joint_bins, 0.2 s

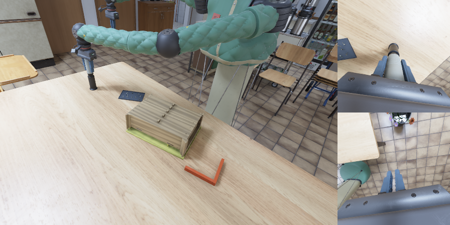R joints 63 98 -72 106 -89 80 -8, 545 -753 243, 0 1 -100, 29 -96 -1, 9. L joints 77 -10 -86 52 76 -86 -90, 860 -316 136, 0 -1 -100, 48 -88 1, 37. Torso joints 725. Base. Camera 1028 725 621, -48 -61 -63, -83 55 9

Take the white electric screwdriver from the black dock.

128 128 128 128 128 128 128 22 128 128 128 128 128 128 128 62 128 128 128 128
